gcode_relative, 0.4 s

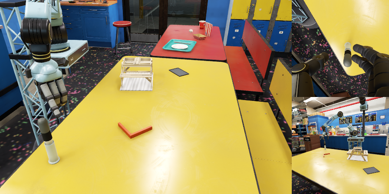R 328 -604 278, -11 5 -99, 81 -57 -11, 62, tips 0 -44 176, 30 41 178, 0 41 178, -30 122 159. Base. Camera 826 -1326 729, -12 86 -49, 99 14 -1

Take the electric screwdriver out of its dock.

G91 G1 X-15.9 Y-56.3 Z-13.0 A-1.7 B-4.8 C-3.7 S62.2
